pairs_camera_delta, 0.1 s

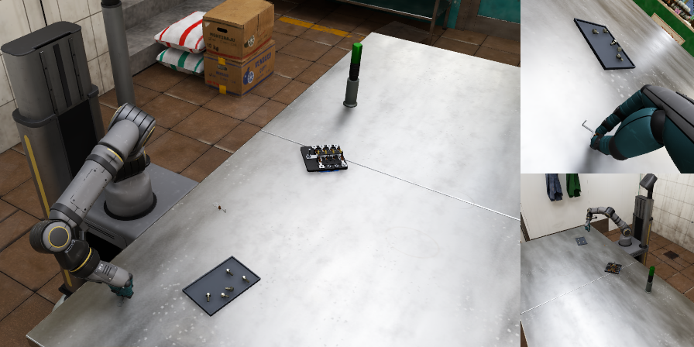R -298 258 1195, 0 66 75, 97 20 -17, 0, tips 13 32 104, 14 46 106, 5 37 59. Base. Camera 949, 1 -79 -61

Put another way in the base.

position x=+0 y=+0 z=+0 thumb thumb_x=+0 thumb_y=+3 thumb_z=+0 index index_x=+1 index_y=-4 index_z=-1 middle middle_x=+0 middle_y=+0 middle_z=-1
